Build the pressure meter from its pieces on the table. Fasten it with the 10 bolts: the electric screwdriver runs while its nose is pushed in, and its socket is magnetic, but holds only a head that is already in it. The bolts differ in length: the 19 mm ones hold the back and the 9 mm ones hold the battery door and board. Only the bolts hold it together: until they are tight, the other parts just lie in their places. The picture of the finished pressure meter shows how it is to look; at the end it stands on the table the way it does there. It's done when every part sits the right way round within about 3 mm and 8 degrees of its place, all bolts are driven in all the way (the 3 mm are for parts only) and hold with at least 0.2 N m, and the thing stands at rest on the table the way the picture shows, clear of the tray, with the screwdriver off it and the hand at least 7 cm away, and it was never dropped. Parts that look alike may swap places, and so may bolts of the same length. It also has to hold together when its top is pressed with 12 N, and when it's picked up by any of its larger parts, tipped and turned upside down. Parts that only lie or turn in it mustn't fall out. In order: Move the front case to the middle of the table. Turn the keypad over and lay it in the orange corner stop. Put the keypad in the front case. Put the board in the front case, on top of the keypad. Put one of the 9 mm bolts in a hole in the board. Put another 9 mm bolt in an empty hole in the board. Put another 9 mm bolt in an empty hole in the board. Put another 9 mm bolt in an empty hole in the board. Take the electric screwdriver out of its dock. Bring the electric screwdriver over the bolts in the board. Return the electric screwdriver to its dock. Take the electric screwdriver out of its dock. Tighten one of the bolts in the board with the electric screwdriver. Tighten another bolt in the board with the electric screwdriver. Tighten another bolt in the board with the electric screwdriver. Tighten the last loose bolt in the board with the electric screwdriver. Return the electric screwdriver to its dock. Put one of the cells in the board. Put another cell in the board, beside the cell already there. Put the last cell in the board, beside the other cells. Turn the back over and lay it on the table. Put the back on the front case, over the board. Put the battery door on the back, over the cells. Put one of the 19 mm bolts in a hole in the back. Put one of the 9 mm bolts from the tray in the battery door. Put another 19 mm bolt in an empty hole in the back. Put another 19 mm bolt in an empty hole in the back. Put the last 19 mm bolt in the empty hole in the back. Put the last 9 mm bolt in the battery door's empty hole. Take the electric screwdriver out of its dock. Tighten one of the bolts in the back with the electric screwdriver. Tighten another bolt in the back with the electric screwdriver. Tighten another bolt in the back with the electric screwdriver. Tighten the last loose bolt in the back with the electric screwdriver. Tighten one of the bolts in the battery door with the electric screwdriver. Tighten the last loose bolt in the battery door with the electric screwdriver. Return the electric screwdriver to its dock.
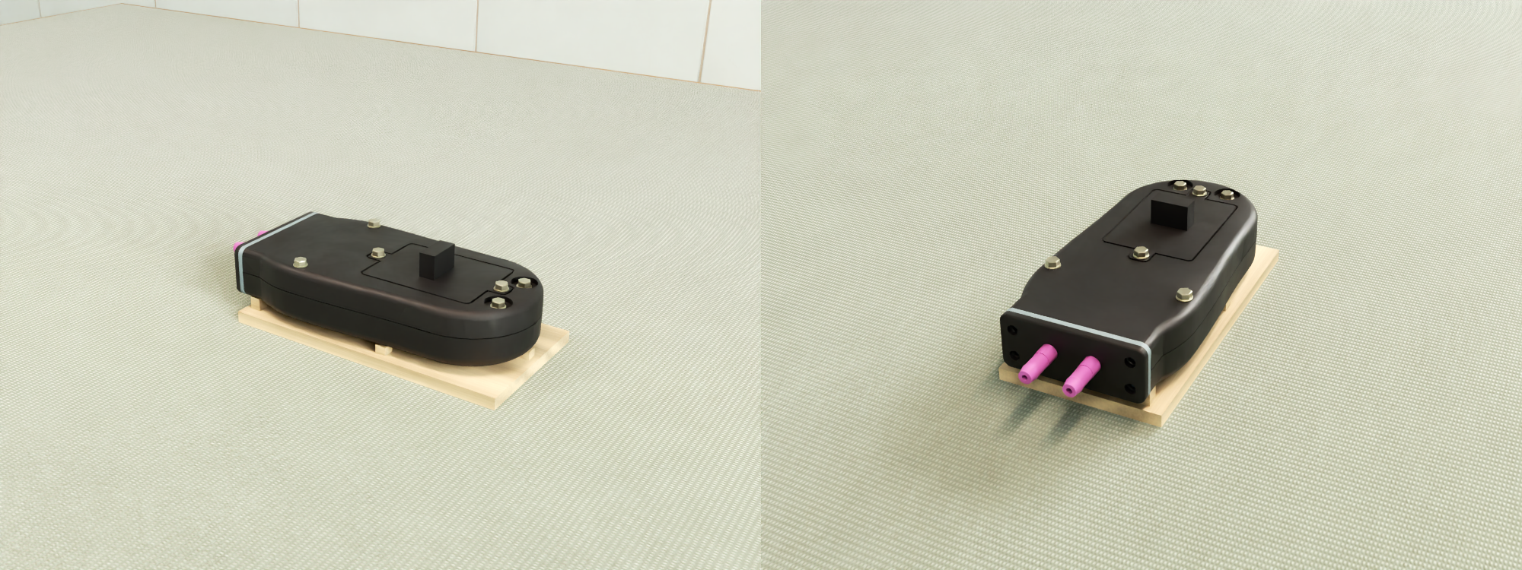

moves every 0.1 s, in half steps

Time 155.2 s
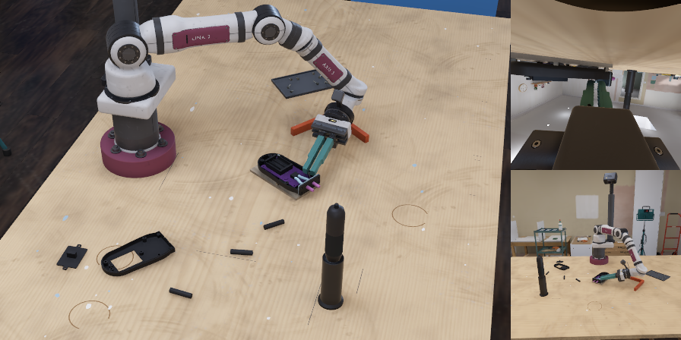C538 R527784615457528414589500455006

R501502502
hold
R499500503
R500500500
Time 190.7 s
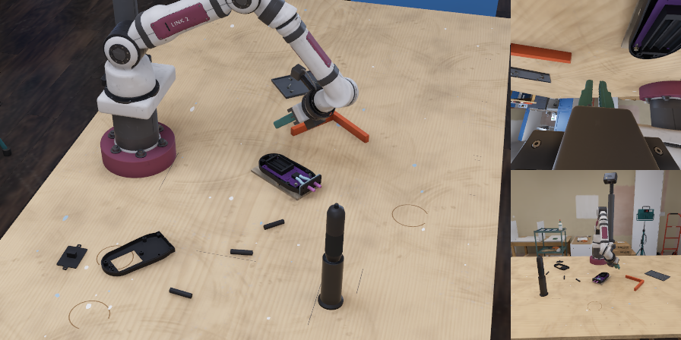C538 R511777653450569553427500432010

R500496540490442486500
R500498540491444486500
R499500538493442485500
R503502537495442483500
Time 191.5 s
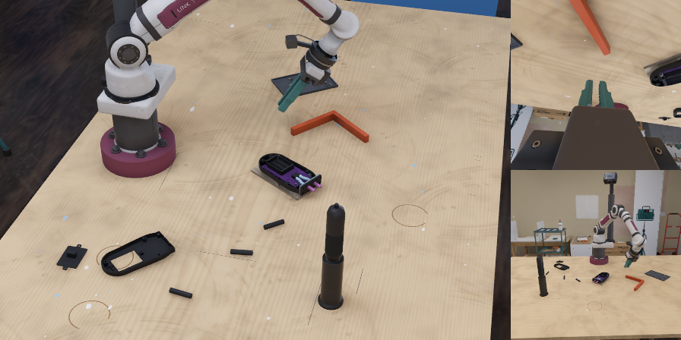C538 R512777668447585498504500400010

R506504540503444482500
R509502541505444484500
R509502543507442483500
R510502545508442485500
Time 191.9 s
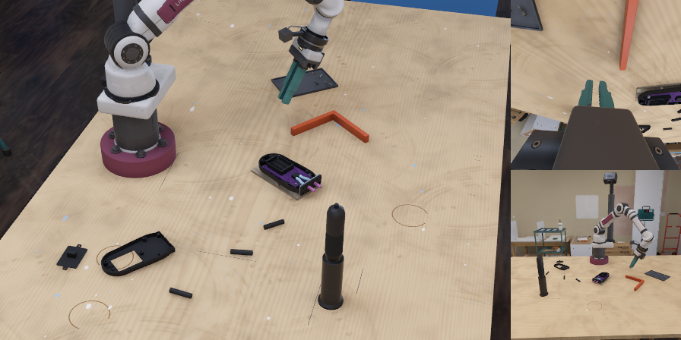C538 R514778677462591481545500411010

R508504548510442484500
R509506550512442486500
R510506551513442488500
R510506553515442489500
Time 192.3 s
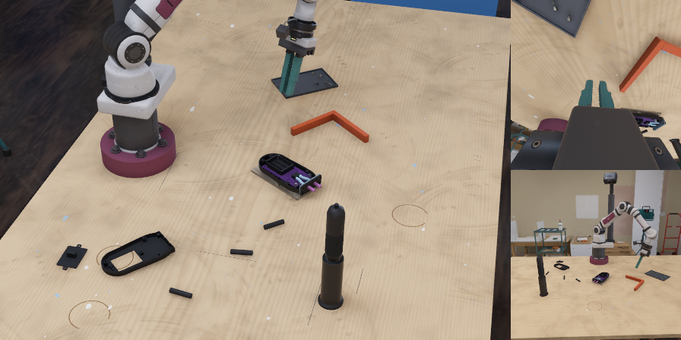C538 R516779687481595476578500438010

R511506555516442491500
R510504558517442493500
R506504561517442495500
R506506565520442496500
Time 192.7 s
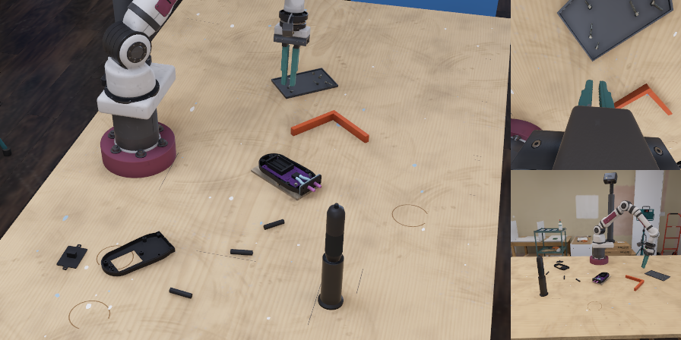C538 R518780700495598482597500476010

R506506567520442498500
R505508572520442498500
R504508574519444500500
R505510576518446503500
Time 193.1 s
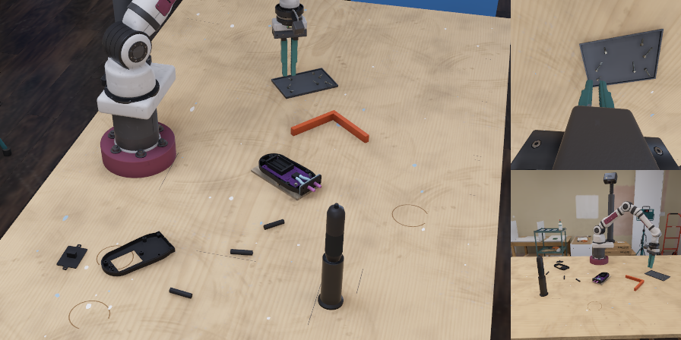C538 R519782714501600494598500518010

R506512574516450505500
R506520553514460504500
R504530528509474503500
R503524510507486502500
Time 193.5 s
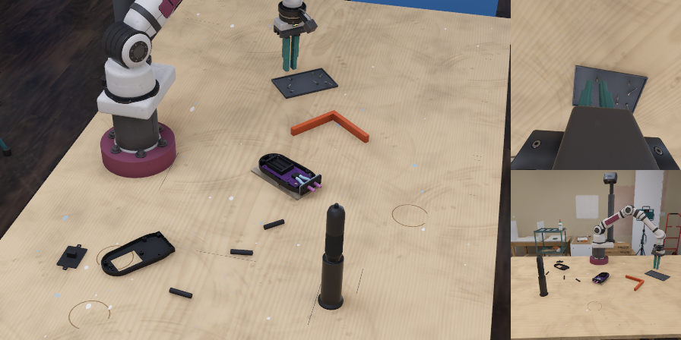C538 R520786726498600502589500546010

hold
R502500499502500499500
hold
hold
hold
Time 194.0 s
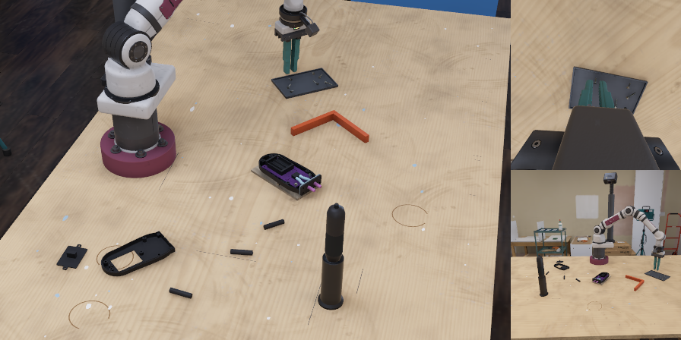C538 R520787726498600504588500548010

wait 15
R501504497500498500500
R507514489500490500500
R512522484500486500500
R507522487
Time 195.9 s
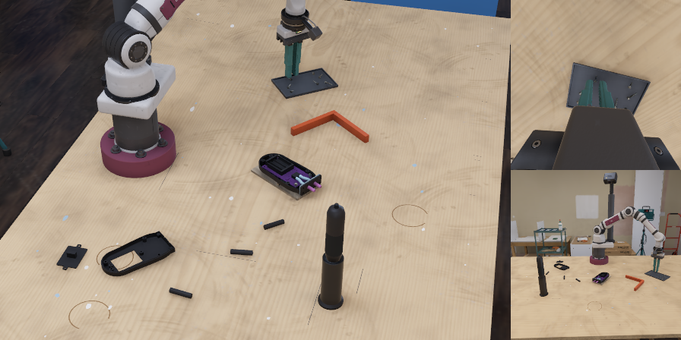C538 R522790724497600504585500552010

R503518495
R500516500
R500512500
R500506500
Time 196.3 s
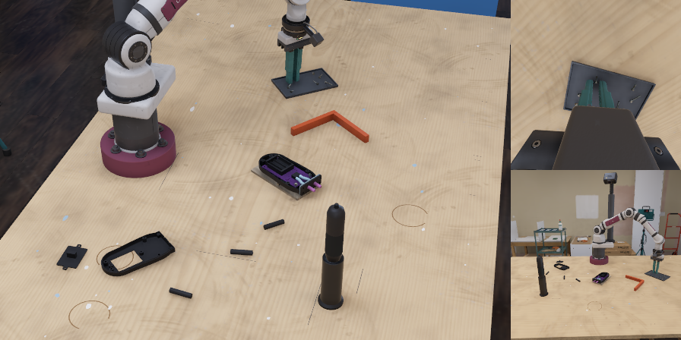C538 R522793724497600504585500553010

hold
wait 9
R500500500500498500490
hold
hold
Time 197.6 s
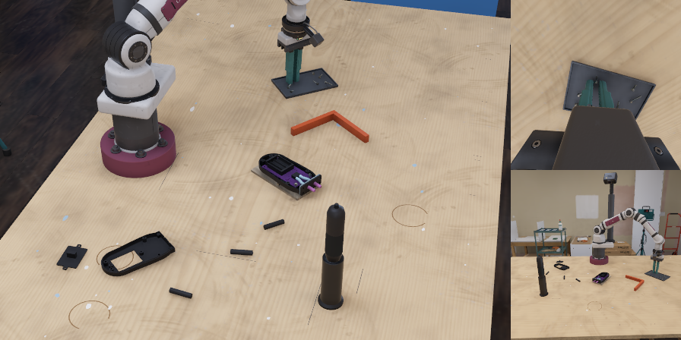C538 R522793724498600504584500554006

hold
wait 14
R500500500500502500500
R501482497497510499500
R503462491495520497500
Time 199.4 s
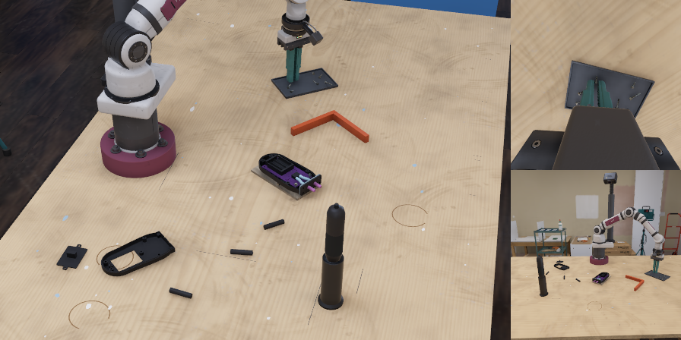C538 R522790723499600503587500550006

R511460467490534495500
R518472442486548494500
R515482433484556497500
R511486434482558497500
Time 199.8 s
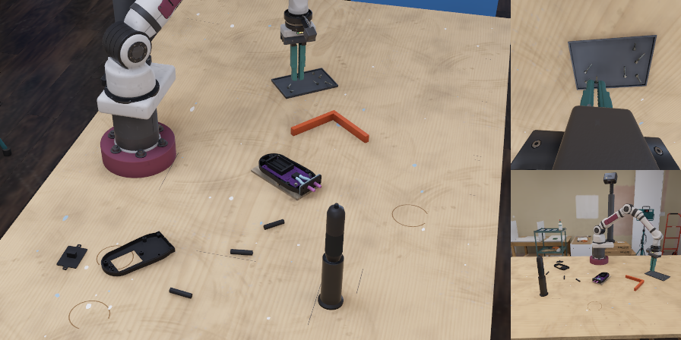C538 R525785712502600495598499517006

R508486437481558500500
R508488437480558502500
R504490440480558502500
R503492442480558504500
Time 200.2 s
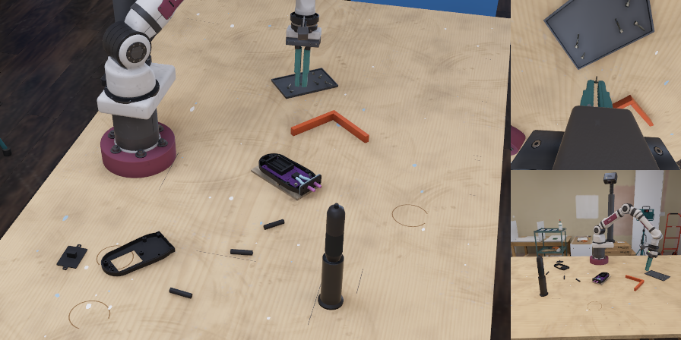C538 R526782699496598482597500476006

R500494446481558506500
R500496448483558507500
R499494450484558509500
R497494451486558510500
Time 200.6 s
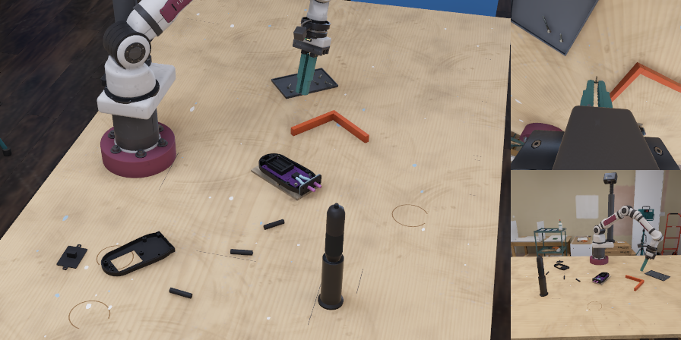C538 R526781688481595476578500438006

R496492453487558512500
R493494456488558514500
R491494459490558516500
R489494459492556515500
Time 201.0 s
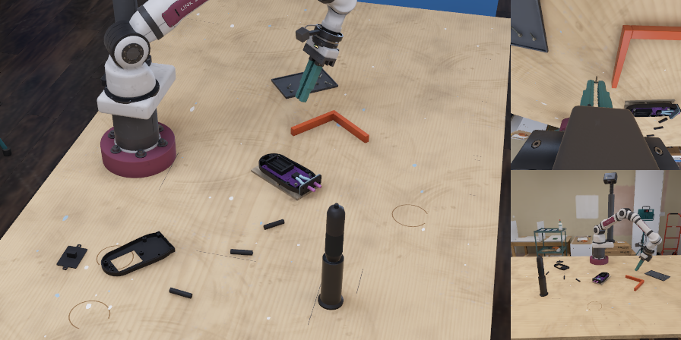C538 R524779679462590481545500411006

R490494461493556517500
R488496462495558518500
R489496464497558518500
R487496466499556517500
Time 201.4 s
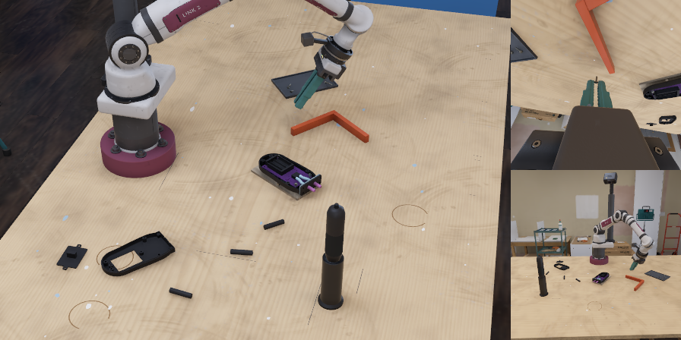C538 R522778671446584498505501400006

R488496468499556517500
R490494468502558518500
R490494468503558518500
R490494468505558517500
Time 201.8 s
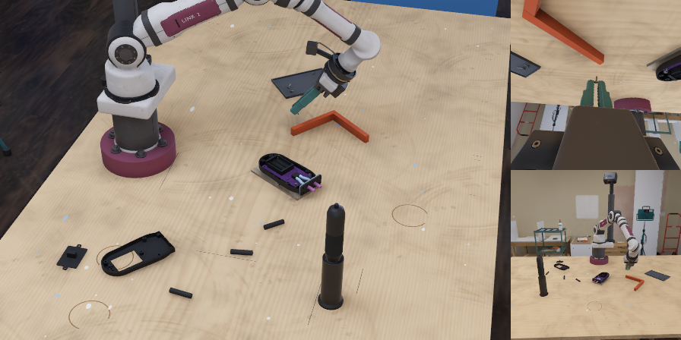C538 R519777665440577524463500407006

R488496468507556515500
R488496468509556514500
R489496470510556514500
R491496469512556513500
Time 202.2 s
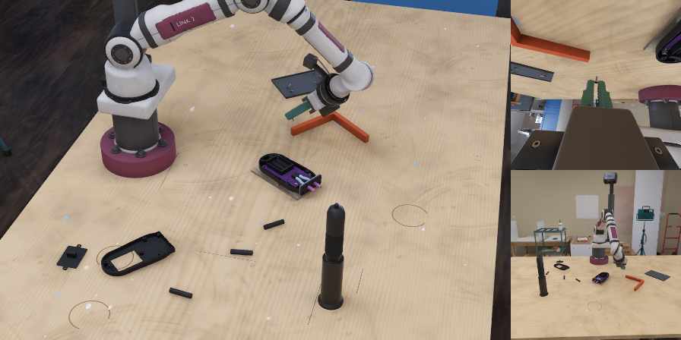C538 R517776658449568552429500430006

R492494469514558510500
R492494467514558510500
R489496466515556508500
R489496464516556505500
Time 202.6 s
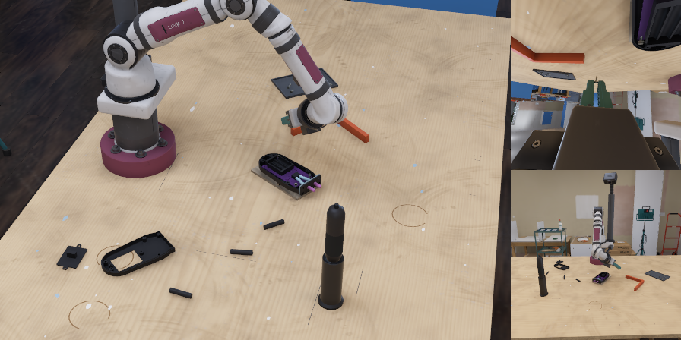C538 R515775651473558576406501466006

R486496462516556505500
R483496459516556503500
R483498457515556502500
R483500457517556501500
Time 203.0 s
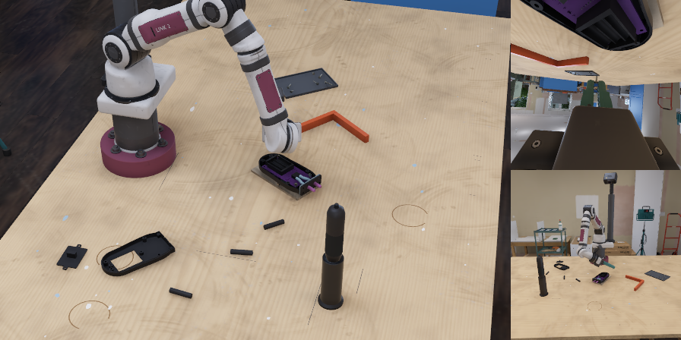C538 R512774643507548587400501508006

R482502455516556499500
R481502452515556495500
R476504449515556493500
R469508447515556493500
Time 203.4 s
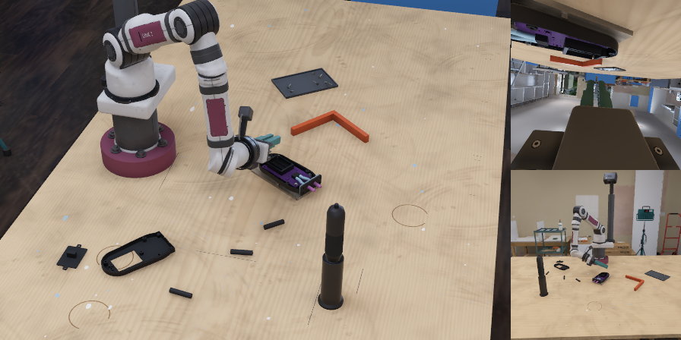C538 R507775632545536581412501548006

R469518455512552492500
R475530468510548493500
R486536483507532496500
R494534494503516497500
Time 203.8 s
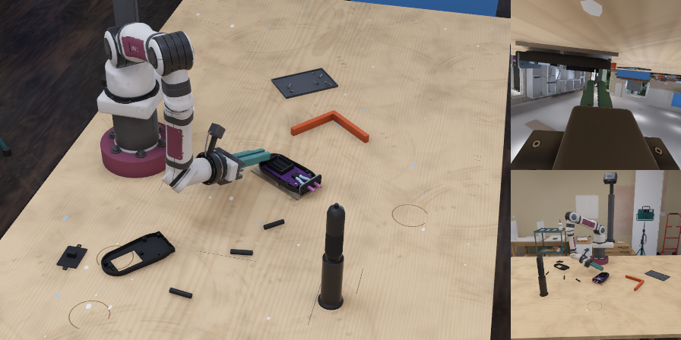C538 R503781627569528567430501572006

R499522498
hold
hold
hold
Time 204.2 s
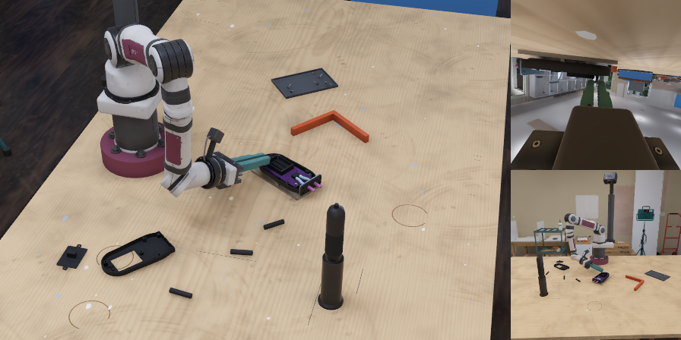C538 R503783626570528566431501572006

hold
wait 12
R500504500
R500508500
R500510500
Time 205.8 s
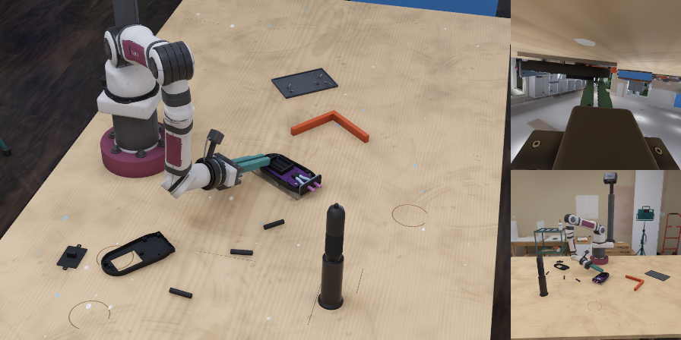C538 R503784627570528566431501572006

hold
hold
hold
R498500501
